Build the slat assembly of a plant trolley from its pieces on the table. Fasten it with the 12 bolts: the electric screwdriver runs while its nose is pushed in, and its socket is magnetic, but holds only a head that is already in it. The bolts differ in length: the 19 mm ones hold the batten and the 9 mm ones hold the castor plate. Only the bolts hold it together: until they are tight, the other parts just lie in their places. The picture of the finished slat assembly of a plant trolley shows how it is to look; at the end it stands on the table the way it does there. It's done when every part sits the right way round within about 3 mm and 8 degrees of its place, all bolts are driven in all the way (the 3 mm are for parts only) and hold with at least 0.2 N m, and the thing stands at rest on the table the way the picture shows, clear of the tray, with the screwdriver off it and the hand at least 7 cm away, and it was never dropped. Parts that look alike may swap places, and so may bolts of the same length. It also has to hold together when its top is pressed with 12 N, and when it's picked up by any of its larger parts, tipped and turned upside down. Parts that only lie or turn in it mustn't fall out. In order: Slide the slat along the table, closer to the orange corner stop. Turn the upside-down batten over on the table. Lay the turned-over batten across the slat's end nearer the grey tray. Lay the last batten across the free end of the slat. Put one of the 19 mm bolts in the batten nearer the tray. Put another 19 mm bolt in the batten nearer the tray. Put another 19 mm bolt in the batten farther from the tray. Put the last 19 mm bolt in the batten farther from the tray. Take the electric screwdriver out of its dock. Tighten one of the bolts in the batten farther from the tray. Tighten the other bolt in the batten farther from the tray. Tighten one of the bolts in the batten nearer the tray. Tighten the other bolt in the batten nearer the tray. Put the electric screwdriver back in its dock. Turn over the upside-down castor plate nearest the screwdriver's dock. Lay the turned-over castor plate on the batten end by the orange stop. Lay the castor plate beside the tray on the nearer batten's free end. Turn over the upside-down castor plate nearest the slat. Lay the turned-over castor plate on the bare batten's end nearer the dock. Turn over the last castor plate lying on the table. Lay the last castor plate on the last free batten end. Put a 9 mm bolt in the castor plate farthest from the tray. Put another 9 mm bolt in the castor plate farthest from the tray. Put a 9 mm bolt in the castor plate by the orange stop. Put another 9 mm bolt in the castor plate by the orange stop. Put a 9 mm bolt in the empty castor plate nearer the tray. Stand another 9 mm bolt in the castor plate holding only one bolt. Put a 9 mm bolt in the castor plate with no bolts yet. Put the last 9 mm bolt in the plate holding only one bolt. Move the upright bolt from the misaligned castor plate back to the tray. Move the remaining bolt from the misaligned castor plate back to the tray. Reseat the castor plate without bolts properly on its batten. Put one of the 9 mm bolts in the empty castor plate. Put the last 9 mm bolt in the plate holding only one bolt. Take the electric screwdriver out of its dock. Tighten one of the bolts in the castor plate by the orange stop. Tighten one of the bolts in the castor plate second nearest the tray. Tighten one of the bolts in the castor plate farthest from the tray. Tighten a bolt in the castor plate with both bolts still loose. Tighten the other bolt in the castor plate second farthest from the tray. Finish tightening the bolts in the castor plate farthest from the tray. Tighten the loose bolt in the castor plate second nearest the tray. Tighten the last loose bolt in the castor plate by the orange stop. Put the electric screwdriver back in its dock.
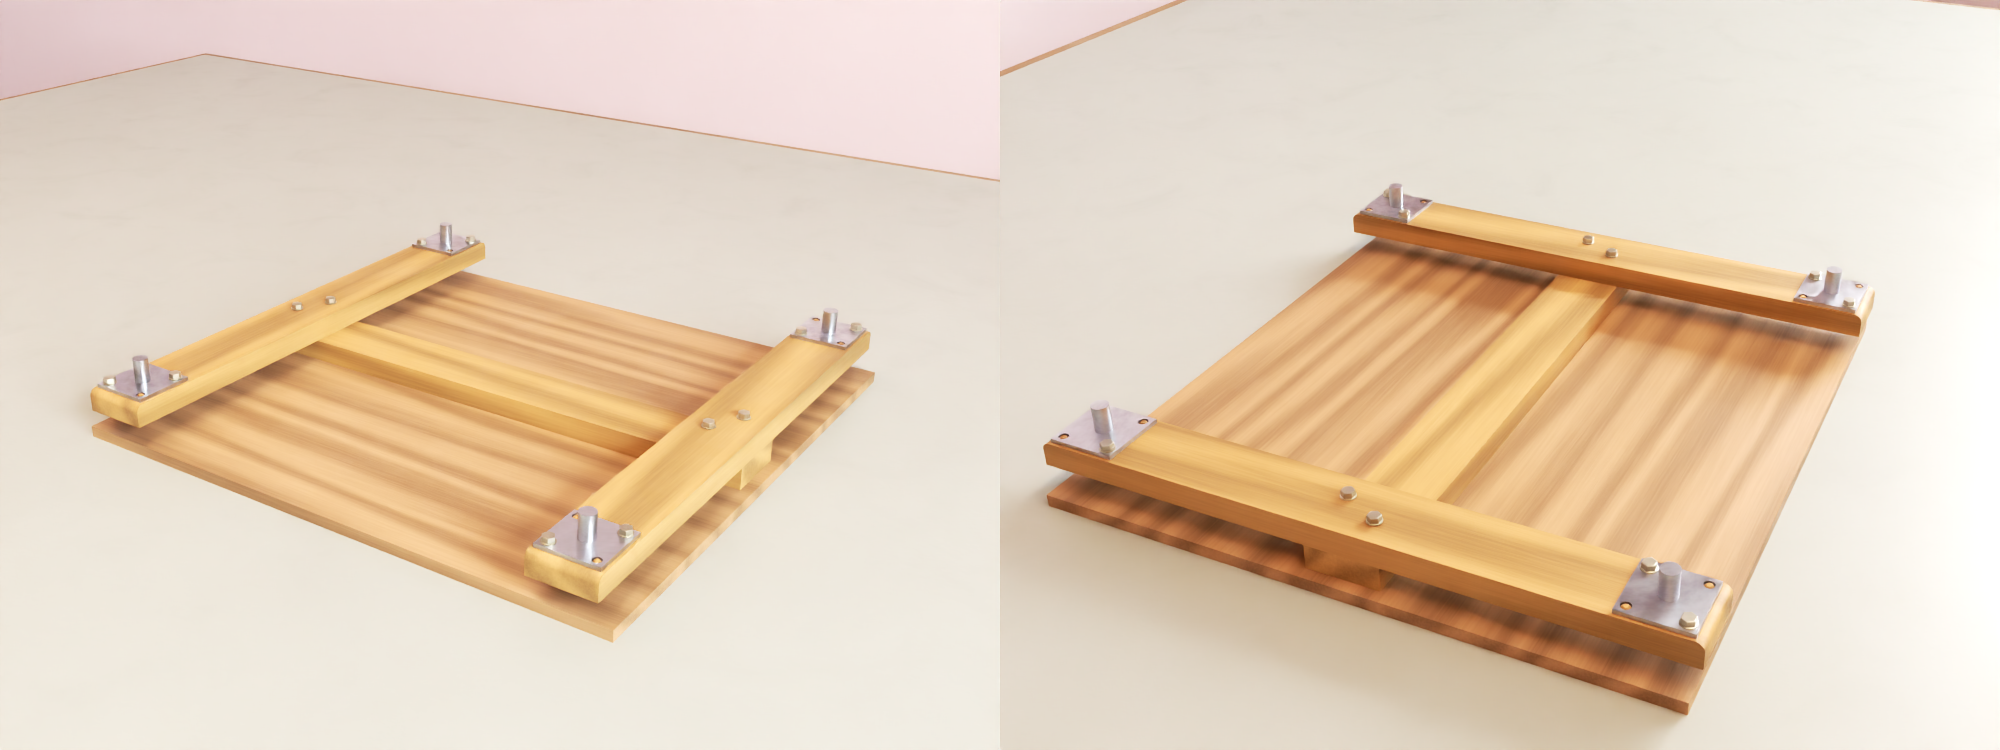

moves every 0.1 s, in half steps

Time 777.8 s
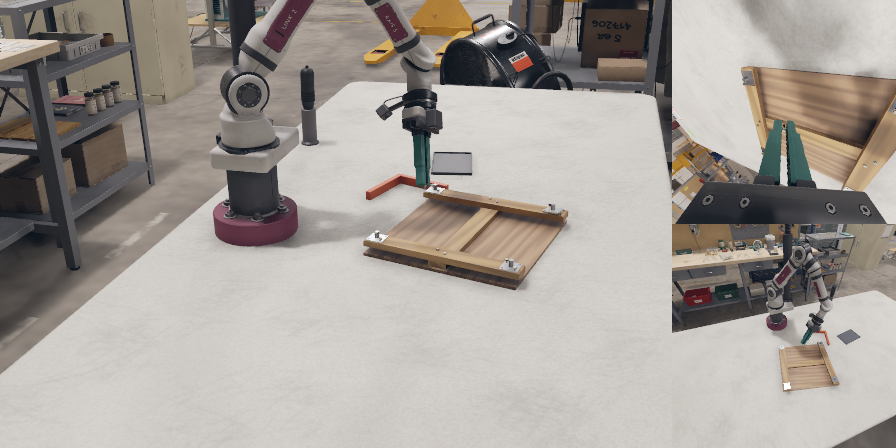C524 R536638599499584446560544567006

R466504467507550477500
R465504469505550477500
R463504470505550477500
R464504472506550479500
R464506473506552479500
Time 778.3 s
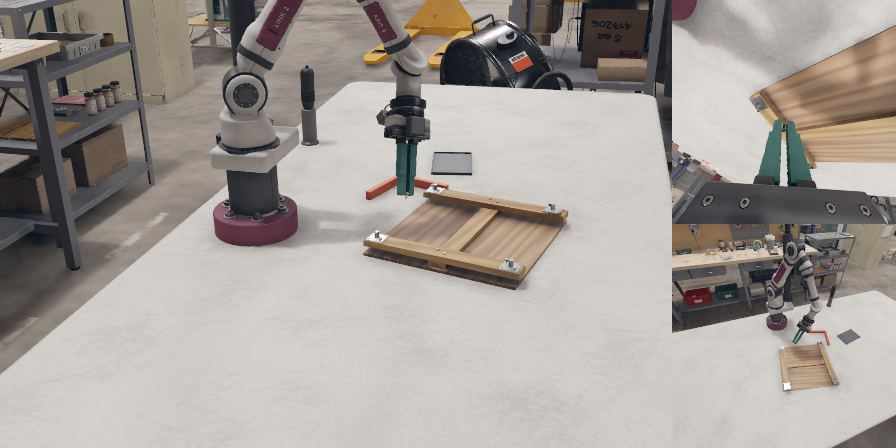C524 R527639591493588453591524533006

R465508475504552480500
R463510476504552480500
R464512478504552480500
R464512480505552482500
R465512484503548484500
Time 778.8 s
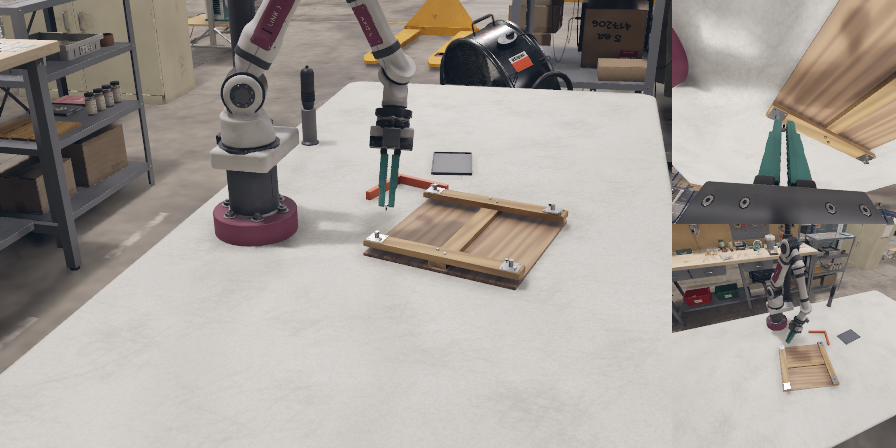C524 R517642585489592462599506486006

R469514487502542487500
R476512491501532489500
R486508494502520493500
R492504496501510496500
hold
